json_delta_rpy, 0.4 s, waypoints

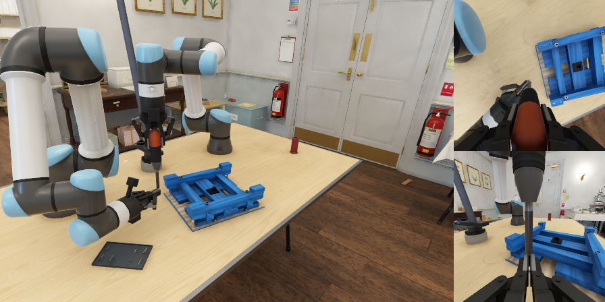R 359 -220 104, -26 96 -9, 96 26 0, 2. L 353 -200 293, 0 1 -100, 50 87 0, 36. Camera 1106 -685 624, -62 69 -38, 73 68 4

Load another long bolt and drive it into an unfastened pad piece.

{"right": {"position": {"x": -0.1, "y": 0.0, "z": 1.8}, "rotation": {"roll": 0.3, "pitch": 0.0, "yaw": 0.0}, "grip": 0.01}, "left": {"position": {"x": -0.2, "y": 0.7, "z": 0.0}, "rotation": {"roll": 0.0, "pitch": 0.0, "yaw": -0.1}, "grip": 0.01}}
